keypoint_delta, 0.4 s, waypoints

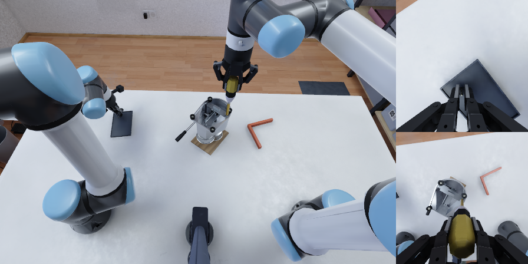R 112 492 495, 0 100 -2, 99 -1 -15, 34. L -394 815 626, 8 99 13, 85 0 -53, 8. Camera 850, 0 85 53, 100 0 0

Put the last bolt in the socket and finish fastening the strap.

R500499500509499499490499502 L500508500504499500496499504
